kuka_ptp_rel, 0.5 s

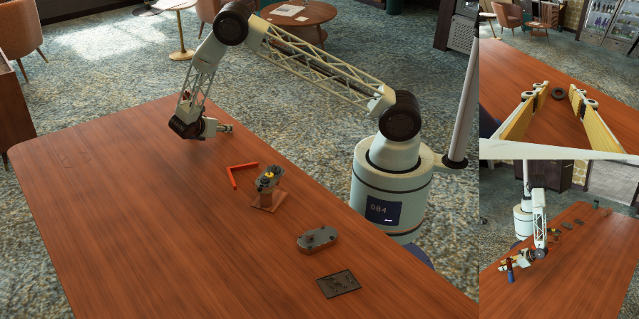R joints 79 57 99 -63 69 155, -110 -760 27, -86 8 -50, 8 100 1, 54. Torso joints 21. Base. Camera 1588 122 1161, -74 -36 -57, -39 92 -6

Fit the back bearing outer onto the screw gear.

PTP_REL {A1 1.24, A2 -3.13, A3 1.39, A4 1.89, A5 -4.16, A6 -2.72}
GRIP(58.7)
